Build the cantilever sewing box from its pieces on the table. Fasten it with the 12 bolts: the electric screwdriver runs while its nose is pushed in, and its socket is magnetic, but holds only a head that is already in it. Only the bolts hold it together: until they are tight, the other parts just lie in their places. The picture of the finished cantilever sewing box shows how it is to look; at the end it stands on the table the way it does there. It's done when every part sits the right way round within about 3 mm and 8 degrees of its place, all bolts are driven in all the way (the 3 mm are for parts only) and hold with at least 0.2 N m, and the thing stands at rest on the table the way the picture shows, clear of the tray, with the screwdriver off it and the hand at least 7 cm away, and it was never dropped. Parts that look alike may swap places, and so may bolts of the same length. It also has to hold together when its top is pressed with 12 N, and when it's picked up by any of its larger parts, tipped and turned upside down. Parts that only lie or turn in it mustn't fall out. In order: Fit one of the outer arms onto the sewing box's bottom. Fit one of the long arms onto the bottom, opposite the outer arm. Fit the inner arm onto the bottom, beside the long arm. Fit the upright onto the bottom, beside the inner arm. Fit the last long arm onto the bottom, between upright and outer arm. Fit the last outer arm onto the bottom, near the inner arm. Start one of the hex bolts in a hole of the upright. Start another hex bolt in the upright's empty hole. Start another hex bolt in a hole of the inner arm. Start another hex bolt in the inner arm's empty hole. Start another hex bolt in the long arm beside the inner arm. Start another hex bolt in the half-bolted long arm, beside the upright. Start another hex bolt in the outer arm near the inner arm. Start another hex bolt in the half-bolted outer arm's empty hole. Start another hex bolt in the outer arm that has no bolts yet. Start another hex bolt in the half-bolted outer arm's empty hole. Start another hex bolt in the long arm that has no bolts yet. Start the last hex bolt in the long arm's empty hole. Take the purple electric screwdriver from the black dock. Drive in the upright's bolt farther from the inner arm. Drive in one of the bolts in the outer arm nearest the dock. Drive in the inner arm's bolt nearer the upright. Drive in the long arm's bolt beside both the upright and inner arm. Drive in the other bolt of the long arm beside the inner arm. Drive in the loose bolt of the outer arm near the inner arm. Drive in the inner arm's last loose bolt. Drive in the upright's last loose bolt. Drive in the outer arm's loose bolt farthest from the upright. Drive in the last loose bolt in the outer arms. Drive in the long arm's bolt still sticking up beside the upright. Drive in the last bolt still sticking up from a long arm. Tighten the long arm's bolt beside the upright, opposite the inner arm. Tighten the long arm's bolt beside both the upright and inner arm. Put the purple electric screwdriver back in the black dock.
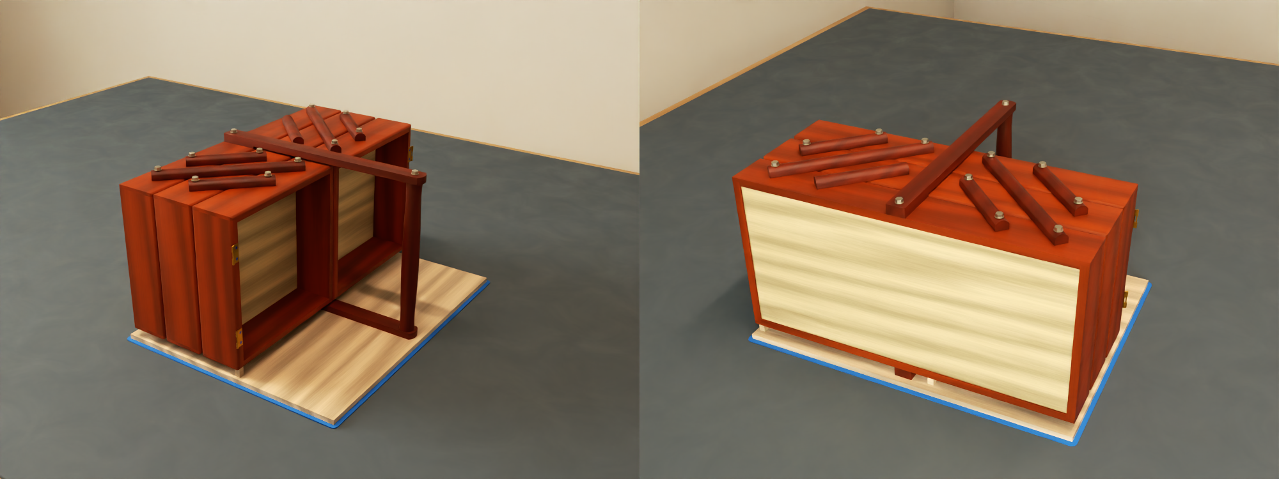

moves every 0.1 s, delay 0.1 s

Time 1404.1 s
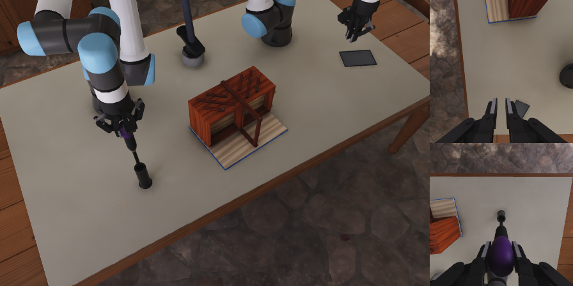C557 R437698391500600500413500450035 L619702495500600501451500587014

hold
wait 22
R500500500
R500502500
R500505500
R500508500
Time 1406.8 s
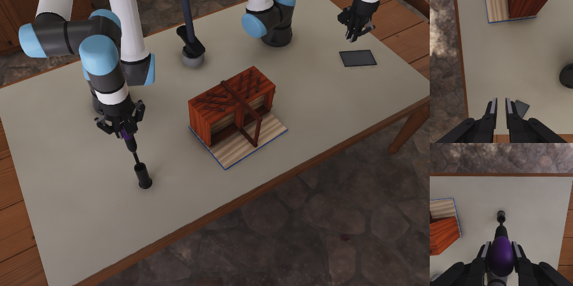C557 R437699391500600500413500450035 L619702495500600501451500587014

R500512500
R501516499
R501521500
R501525500
R500527500
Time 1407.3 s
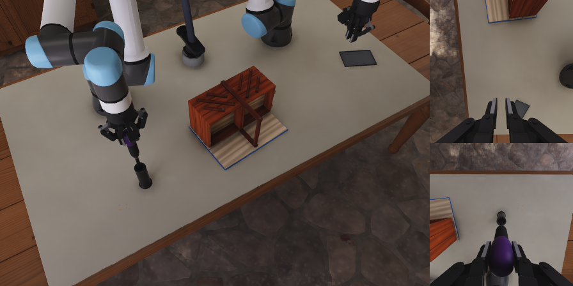C557 R438709391500600500413500450035 L619702495500600501451500587014

R500526500
R499523500
R500519500
R500516500
R500513501
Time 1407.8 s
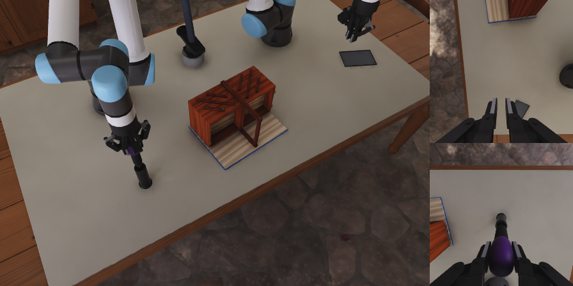C557 R438722391500600500413500450035 L619702495500600501451500587014

R500510500
R500508500
R500506500
R500505500
R500504500
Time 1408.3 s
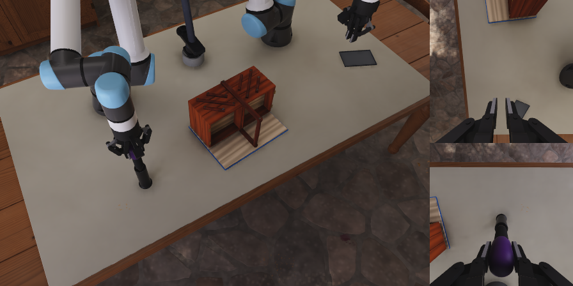C557 R438727391500600500413500450035 L619702495500600501451500587014

R500502500
R500501500
hold
hold
hold
hold
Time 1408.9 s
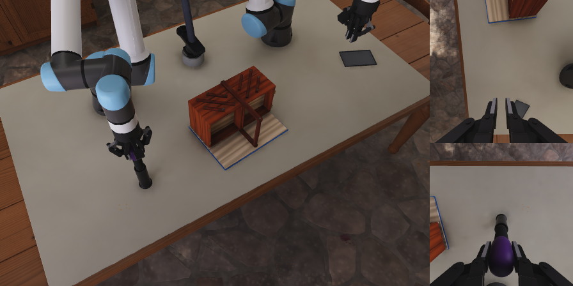C557 R437728391499600501413500450035 L619702495500600501451500587014

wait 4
R500500500499500500526
hold
hold
hold
R500499500
R500496500
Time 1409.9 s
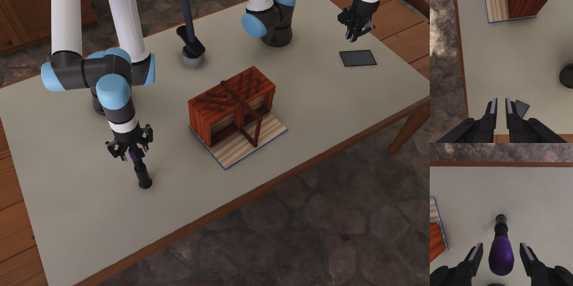C557 R438727391499600500413499450061 L619702495500600501451500587014

R500492500
R500486500
R500480500
R500474500
R500470500
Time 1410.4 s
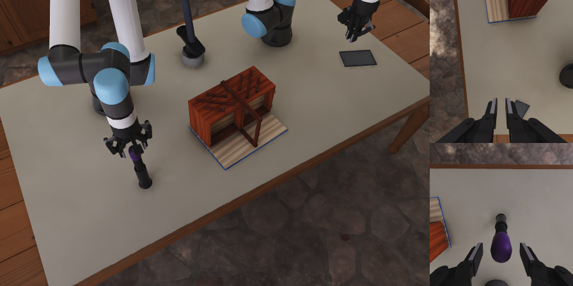C557 R438718391499600499413499450061 L619702495500600501451500587014

R500468500
R500470499
R500476500
R500483500
R500489500
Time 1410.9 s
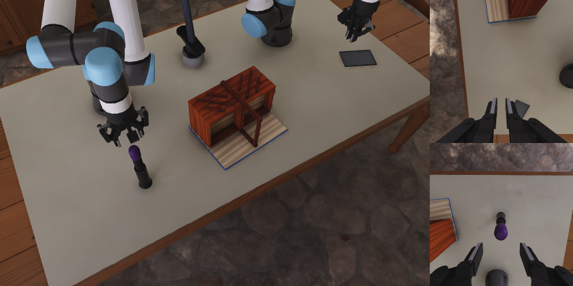C557 R438704391499600499413499450061 L619702495500600501451500587014

R500494500
hold
hold
hold
hold
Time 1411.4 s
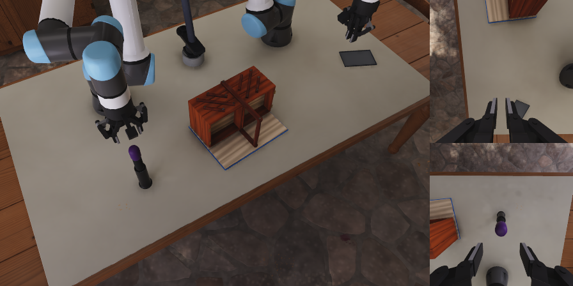C557 R438703391499600500413499450061 L619702495500600501451500587014

hold
hold
hold
hold
hold
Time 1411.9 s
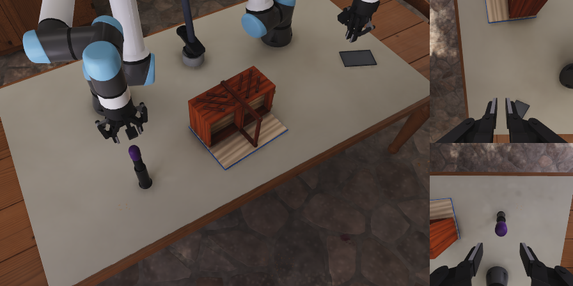C557 R438703391499600500413499450061 L619702495500600501451500587014

done
